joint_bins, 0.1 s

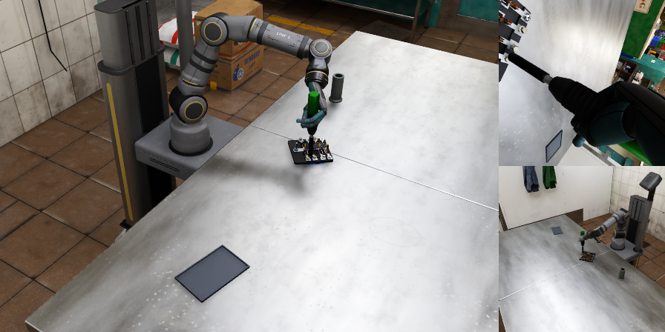R joints -58 17 -45 89 -45 76 15, 473 -21 150, -34 -77 -54, 94 -26 -21, 0, tips 12 46 100, 18 47 101, 4 31 101. Torso joints 309. Base. Camera 994 -1151 949, -41 68 -61, 85 53 1

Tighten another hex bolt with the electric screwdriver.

128 128 128 128 128 128 128 0 128 128 128 128 128 128 128 128 128 128 128 128 128
